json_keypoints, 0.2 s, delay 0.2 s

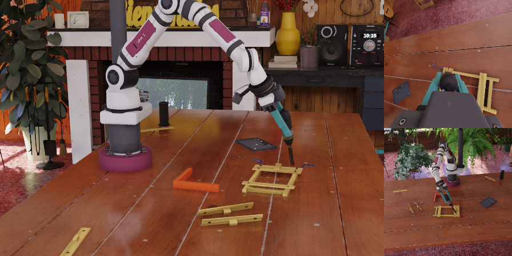R 515 -78 158, 44 36 -82, -1 -91 -41, 33. Camera 556 -1611 514, -20 95 -23, 98 20 -1
{"arm": {"points": [461.7, -121.8, 256.8, 514.8, -54.2, 169.0, 514.4, -102.3, 147.5]}}

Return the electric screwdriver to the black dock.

{"arm": {"points": [461.1, -51.0, 270.3, 506.2, 5.2, 173.8, 508.0, -13.5, 165.9]}}
